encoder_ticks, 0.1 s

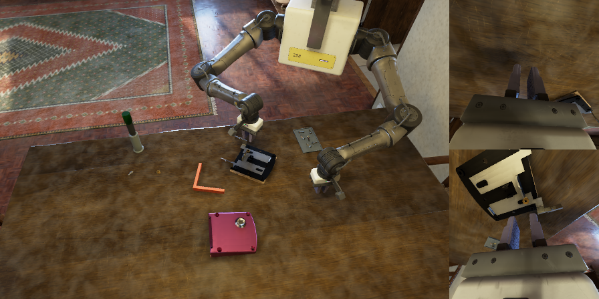R joints 64 35 -67 105 71 -100 -102, 507 -150 132, 2 2 -100, -26 -97 -3, 23. L joints 74 30 -84 76 76 -85 -105, 617 184 72, 1 2 -100, 49 -87 -1, 16. Torso joints 518. Base. Camera 1345 79 1095, -59 -24 -77, -36 93 -1
2774,2451,1290,3247,2857,905,890,23,2889,2384,1088,2908,2914,1086,858,16,518,0,0,2048

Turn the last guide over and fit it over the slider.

2795,2453,1287,3251,2876,898,897,23,2908,2388,1081,2916,2929,1078,863,16,491,0,0,2048
